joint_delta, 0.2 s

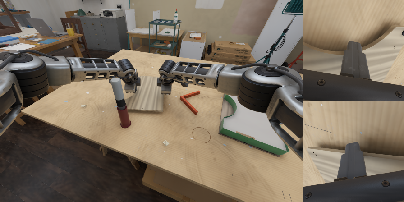R joints 87 4 -105 52 -112 58 151, 661 -36 37, 53 -3 -85, -85 3 -53, 0. L joints 91 21 -111 65 -107 50 144, 661 138 35, 53 -1 -85, 85 -2 53, 0. Torso joints 311. Base. Head 4 42. Camera 124 6 430, 74 5 -67, 7 -100 0

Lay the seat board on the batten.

R521501519517518509488500 L521504521517524511480500 B500500500 E499500
